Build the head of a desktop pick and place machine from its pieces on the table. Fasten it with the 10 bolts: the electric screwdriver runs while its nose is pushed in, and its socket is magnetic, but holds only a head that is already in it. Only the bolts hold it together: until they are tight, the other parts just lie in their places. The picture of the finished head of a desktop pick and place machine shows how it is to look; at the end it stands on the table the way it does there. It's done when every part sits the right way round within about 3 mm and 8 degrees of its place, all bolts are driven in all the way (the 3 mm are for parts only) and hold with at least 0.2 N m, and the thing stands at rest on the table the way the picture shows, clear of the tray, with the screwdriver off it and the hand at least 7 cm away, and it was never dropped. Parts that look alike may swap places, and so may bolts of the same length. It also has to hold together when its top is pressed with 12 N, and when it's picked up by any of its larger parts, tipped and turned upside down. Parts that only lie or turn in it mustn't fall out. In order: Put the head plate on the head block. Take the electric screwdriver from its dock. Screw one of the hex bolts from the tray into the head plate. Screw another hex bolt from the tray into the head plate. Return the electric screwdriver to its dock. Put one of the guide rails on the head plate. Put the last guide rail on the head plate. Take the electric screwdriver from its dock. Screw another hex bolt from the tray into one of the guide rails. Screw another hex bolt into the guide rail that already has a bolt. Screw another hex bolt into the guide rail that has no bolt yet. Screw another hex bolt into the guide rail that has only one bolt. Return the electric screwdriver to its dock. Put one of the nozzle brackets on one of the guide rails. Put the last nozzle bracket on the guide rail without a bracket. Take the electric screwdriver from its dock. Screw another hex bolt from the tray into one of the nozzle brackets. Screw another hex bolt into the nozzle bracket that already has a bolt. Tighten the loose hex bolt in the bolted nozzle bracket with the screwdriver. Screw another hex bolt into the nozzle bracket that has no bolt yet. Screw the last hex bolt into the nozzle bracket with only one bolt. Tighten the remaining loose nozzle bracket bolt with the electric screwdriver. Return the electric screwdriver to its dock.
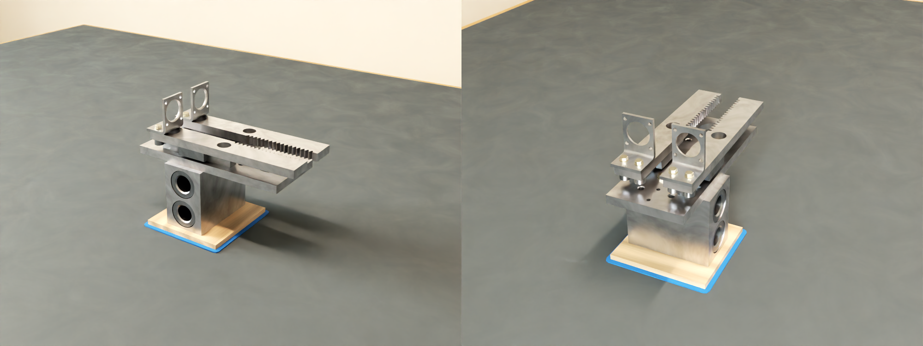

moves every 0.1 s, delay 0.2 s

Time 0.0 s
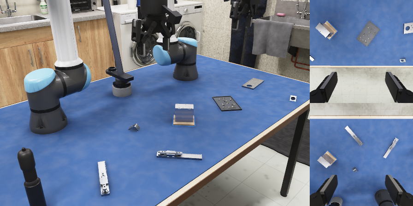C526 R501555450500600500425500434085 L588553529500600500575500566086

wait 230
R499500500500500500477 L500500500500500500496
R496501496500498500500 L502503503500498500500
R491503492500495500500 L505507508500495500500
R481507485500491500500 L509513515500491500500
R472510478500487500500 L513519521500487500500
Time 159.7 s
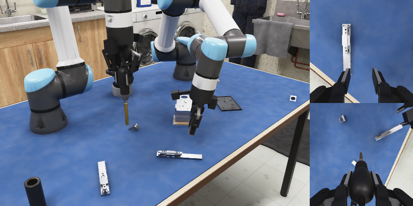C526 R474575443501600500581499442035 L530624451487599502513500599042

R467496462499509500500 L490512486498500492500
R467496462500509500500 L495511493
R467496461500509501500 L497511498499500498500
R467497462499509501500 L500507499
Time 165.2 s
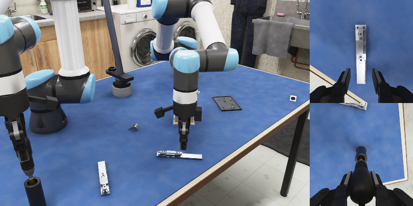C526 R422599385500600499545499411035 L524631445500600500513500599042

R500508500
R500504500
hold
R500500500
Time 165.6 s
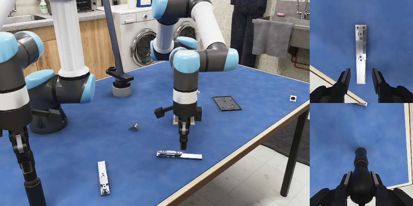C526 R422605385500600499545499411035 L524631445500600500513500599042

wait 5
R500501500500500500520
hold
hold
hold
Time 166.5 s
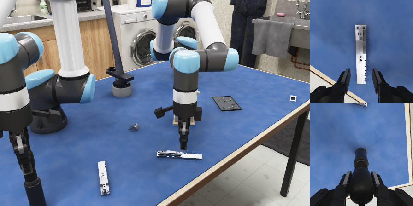C526 R422605385500600499545499411055 L524631445500600500513500599042

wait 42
R500496500 L500501500
R500492500 L500504500
R500484500 L501508500
R500475500 L501511500
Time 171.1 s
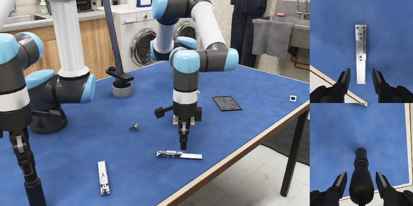C526 R422604385500600499545499411055 L524632445500600500513500599042

R500469500 L501514499
R500471500 L500515499
R500476500 L500515500
R500485500 L500512500
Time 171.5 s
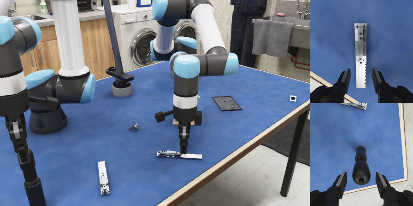C526 R422593385500600499545499411055 L524637444500600500513500599042

R500492500 L500510500
L500506500
L500503500
L500501500500500500460
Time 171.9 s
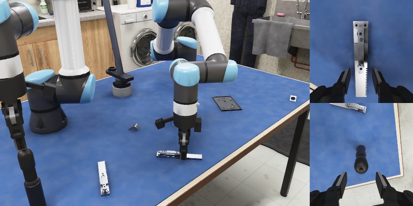C526 R422587385500600499545499411055 L524642444500600500513500599042

L500500500500500500460
L500500500500500500463
hold
L500500500
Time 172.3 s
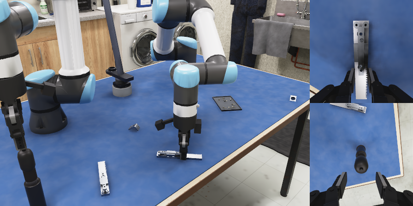C526 R422587385500600499545499411055 L524642444500600500513500599023

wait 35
R502499502499500499487 L500498500
R505497507498499499500 L500496500
R511494514496496498500 L500491500
R519491522494494496500 L501485501500500501500
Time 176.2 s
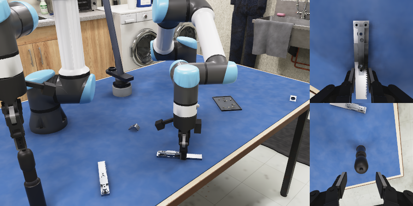C526 R423587386501600498545498411040 L524642445500600500513500599023

R523491528493493495500 L502481504502499503500
R526493532492493495500 L503481509505498505500
R528496535492492494500 L504481515507497508500
R530498537491491493500 L505482521510495510500
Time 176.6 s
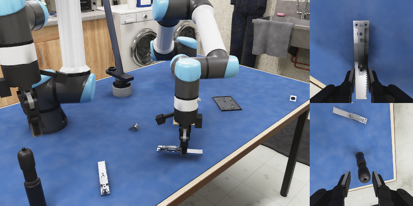C526 R431583396507599489553487416042 L525636446498600502512499599023

R531499537491491493500 L507484524512495512500
R530500538491491494500 L507484524512495513500
R530500539491491494500 L508484524512494513500
R531500538491491493500 L507484523513495513500
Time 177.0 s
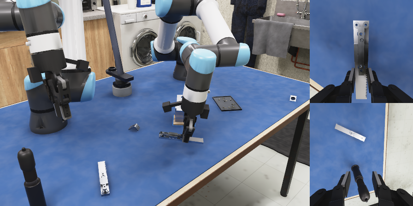C526 R444583413518596477561471426042 L527628455482597515507486599023

R532500538491491493500 L508485524513495513500
R530501537492491493500 L508487525512495513500
R531500538491491493500 L509487526512494513500
R531501537491491493500 L509488526513495513500
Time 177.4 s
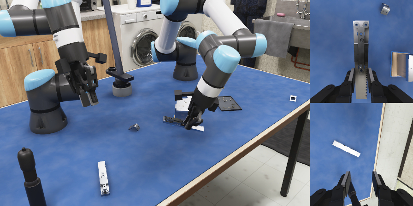C526 R458583430530590467567456440042 L531622465463588529503470595023

R532501538491491493500 L508488527513495514500
R531501538491491494500 L508489526512495513500
R531500538491491494500 L508489525512495513500
R531501537492491493500 L508488525513495513500
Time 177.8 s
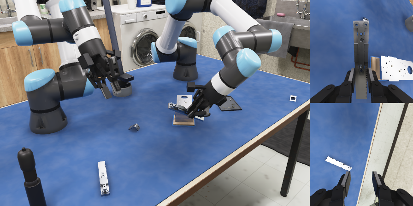C526 R472583446543581460569442457042 L534616477445573540503454589023

R532501539491491493500 L509488526513495513500
R531502539491491493500 L509488526512495513500
R531502538491491493500 L508489526512495513500
R531504537491491494500 L508489525513495513500
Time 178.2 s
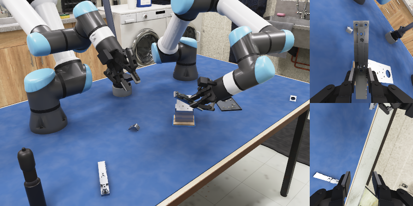C526 R486583464556570456567431475042 L538611488430554546506440580023

R532505538491491494500 L509488526513495513500
R531505538491491493500 L509488526512495513500
R531505538491490493500 L509489525512495513500
R531505538491490494500 L509491525512495513500
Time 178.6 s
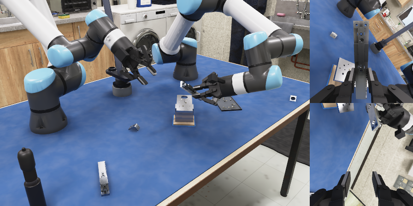C526 R499584481568559456563422494042 L542606499418531547512428569023

R532505539490491494500 L510492525511495513500
R532504537490491493500 L510493524511496512500
R532506538491490493500 L510494526512496512500
R532505538491490493500 L509495526512495513500
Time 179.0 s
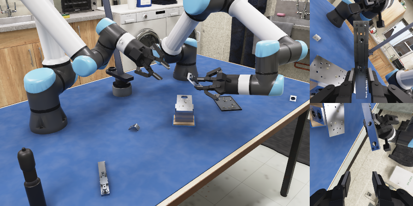C526 R512586498578546458555418513042 L545602510410508543521421557023

R531505537491491493500 L509495525511495512500
R531505535491491494500 L509495524510496511500
R528504528492493494500 L507496519508497509500
R526505520494494495500 L506498513505498507500
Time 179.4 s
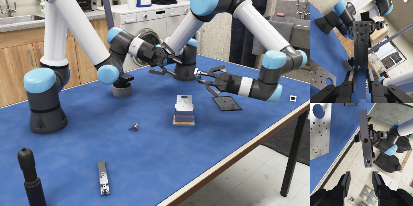C526 R525588515587533464545416531042 L549600521408484535532417545023

R521505510497496497500 L503498507503500503500
R517505501 L501499503501500501500
R512504497
R507503496
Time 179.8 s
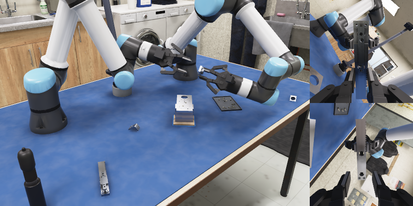C526 R535590522591526468537416540042 L552599526409474531537416540023

R505501498
R502500499
hold
hold
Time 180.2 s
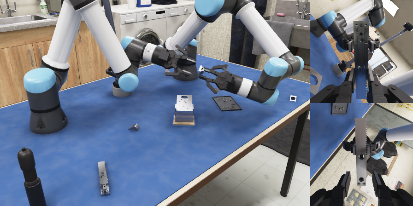C526 R538591521591526469537416540042 L552599526409474531537416540023

hold
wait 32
R502501499
R504501499
R508502497
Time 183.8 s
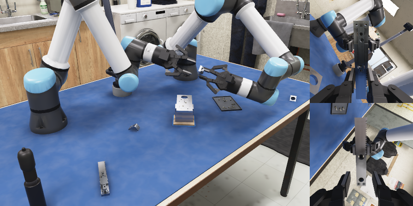C526 R539591521591526469537416540042 L551599526409474531537416540023

R511504496
R513504495
R514503495
R511503496
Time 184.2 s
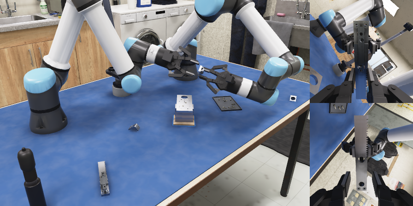C526 R543592520591526469537416540042 L551599526409474531537416540023

R508503497
hold
R501500500500500500460
R500500500500500500460
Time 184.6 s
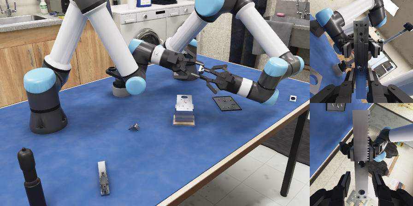C526 R547593518591526469537416540042 L551599526409474531537416540023

R500500500500500500468
hold
hold
hold
hold
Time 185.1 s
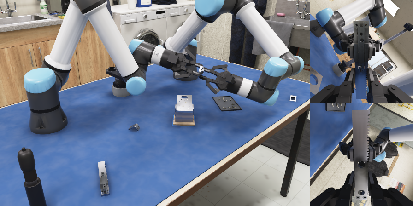C526 R547593518591526469537416540022 L551599526409474531537416540023

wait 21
L500500500500500500514
hold
hold
hold
hold
L503501499
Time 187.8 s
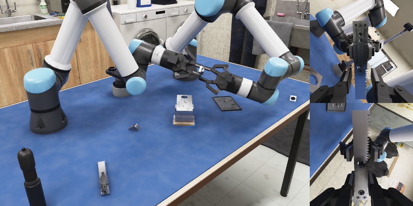C526 R547593518591526469538416540022 L552599526409474531537416540037

L507502498
L514504496
L519505495
R499501499501500502500 L523505498
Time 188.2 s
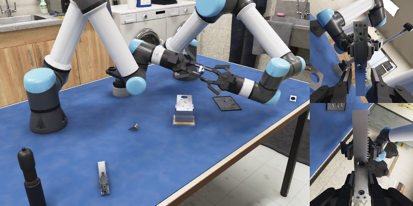C526 R547593518591526469537416540022 L555600525409474531537416540037

R497503498503501506500 L524504503
R495506498505502510500 L522503508
R492508497507503513500 L520502511
R491508496508503515500 L514500509
